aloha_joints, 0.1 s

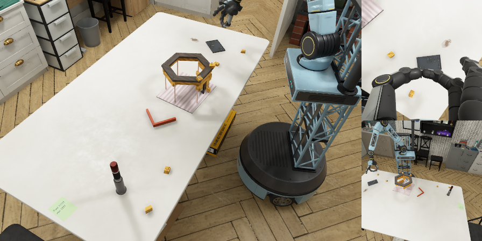R joints 67 28 21 116 18 23 7, 537 -444 218, 39 -2 -92, 26 -96 13, 0, tips 0 -13 158, 30 100 173, 0 10 161, -30 100 174. Torso joints 505. Base. Camera 581 1306 1154, 9 -67 -73, -99 -13 0
[1.165, 0.483, 0.358, 2.029, 0.322, 0.400, 0.127, 0.00, 0.000, -0.013, 0.158, 0.030, 0.100, 0.173, 0.000, 0.010, 0.161, -0.030, 0.100, 0.174, 0.505, 0.000, 0.000, 0.000]

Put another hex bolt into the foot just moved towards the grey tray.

[1.256, 0.513, 0.446, 2.027, 0.347, 0.421, 0.004, 0.00, 0.000, -0.010, 0.157, 0.030, 0.100, 0.173, 0.000, 0.004, 0.158, -0.030, 0.100, 0.173, 0.505, 0.000, 0.000, 0.000]
